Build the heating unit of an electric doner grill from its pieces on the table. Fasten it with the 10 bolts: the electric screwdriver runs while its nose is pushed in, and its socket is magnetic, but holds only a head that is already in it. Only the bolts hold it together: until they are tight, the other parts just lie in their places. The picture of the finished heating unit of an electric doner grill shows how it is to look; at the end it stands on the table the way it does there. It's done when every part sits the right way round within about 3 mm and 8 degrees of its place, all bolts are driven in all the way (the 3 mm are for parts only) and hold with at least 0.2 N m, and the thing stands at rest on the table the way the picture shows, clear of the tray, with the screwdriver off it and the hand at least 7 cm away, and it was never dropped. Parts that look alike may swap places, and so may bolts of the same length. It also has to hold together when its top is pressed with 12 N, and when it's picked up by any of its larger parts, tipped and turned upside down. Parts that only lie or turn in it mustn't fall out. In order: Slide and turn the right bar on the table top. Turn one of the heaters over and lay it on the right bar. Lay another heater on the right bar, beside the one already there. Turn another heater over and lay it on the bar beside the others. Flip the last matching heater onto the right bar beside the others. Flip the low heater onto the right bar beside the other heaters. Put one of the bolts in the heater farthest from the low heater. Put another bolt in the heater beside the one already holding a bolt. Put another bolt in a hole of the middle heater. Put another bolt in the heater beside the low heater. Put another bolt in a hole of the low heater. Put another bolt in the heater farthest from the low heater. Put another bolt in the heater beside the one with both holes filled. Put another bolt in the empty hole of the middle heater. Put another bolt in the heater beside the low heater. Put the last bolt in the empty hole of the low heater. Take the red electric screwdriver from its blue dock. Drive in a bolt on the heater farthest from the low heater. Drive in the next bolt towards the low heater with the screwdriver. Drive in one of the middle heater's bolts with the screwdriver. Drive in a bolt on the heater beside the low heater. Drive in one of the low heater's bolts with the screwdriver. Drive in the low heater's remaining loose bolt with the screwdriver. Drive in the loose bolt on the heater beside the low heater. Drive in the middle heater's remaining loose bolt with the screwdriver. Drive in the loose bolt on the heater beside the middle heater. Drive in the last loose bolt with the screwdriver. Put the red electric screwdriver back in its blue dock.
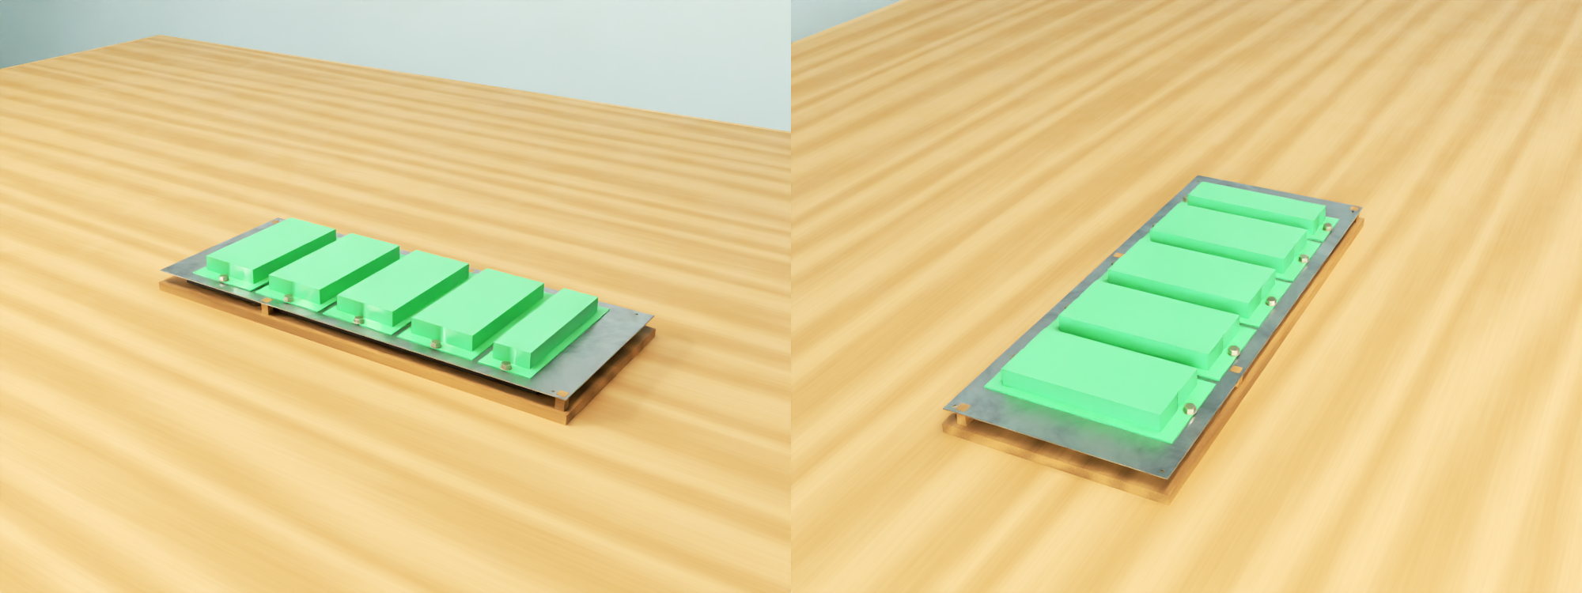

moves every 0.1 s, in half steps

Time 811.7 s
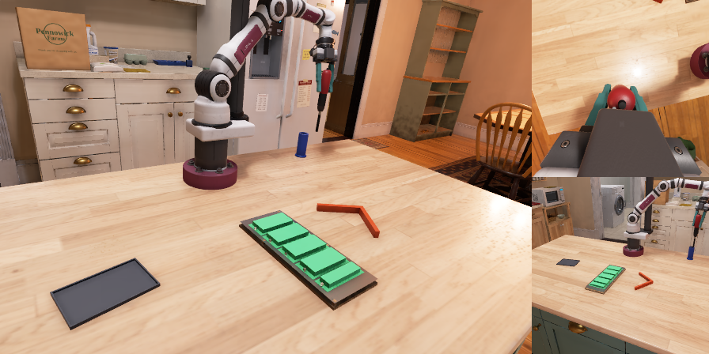C523 R558537554510594468405500469034

R576510415500492498500
R569510411498494499500
R559508405498494499500
R552508401500494498500
R547506396500492500500
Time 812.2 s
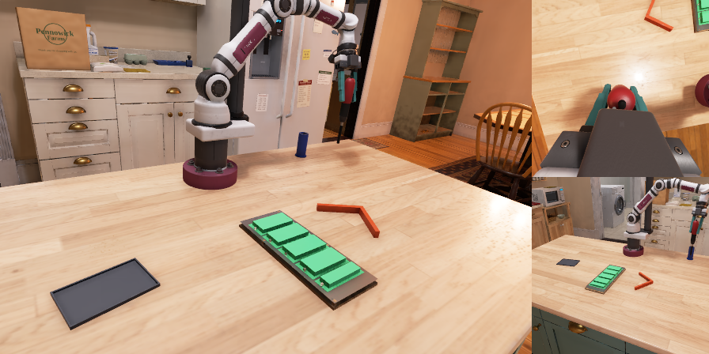C523 R574540530513594469407500464034

R539506392500492500500
R531506390
R520508390498494499500
R510510388498494500500
R502510384498492500500
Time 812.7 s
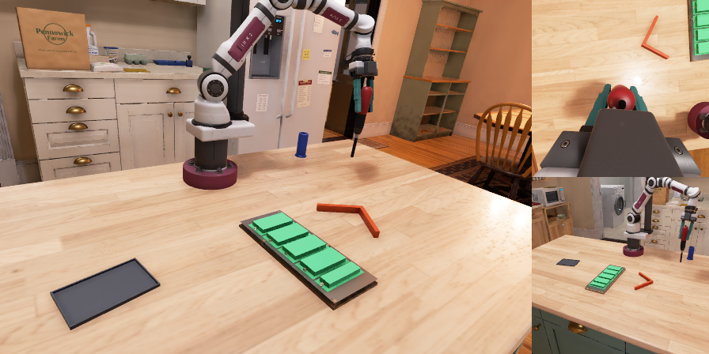C523 R580542502514594470409500458034

R494508384500494500500
R491506389498494499500
R484506393498494500500
R476506395498494500500
R468506397500494500500
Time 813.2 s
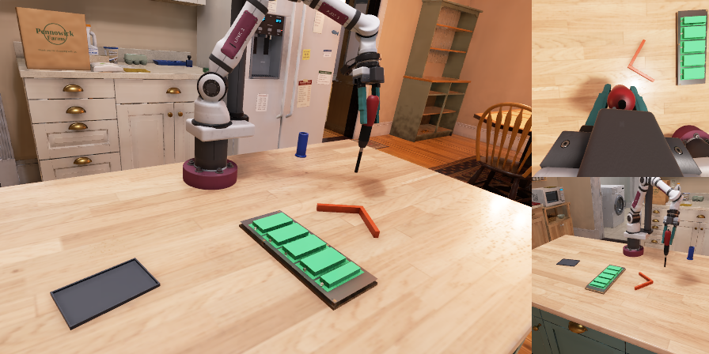C523 R576544474516594471412500452034

R461508398498494500500
R451508401498494500500
R442506405498494500500
R437506410498494500500
R433508413498494500500
